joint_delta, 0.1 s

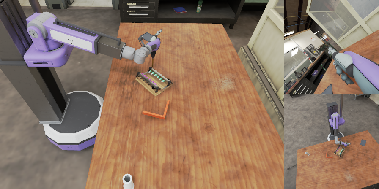R joints 15 80 121 89 -77 -12, 700 63 996, -17 98 -8, 99 17 1, 0, tips 65 95 80, 22 31 63, 5 27 63, -11 29 67, -28 37 73. Torso joints 598. Base. Camera 653 -1021 1655, -1 66 -75, 100 2 0

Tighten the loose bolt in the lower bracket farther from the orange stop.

R504522484493526522500t499501500i500501497m500503492r499501494l500499496 B500500500
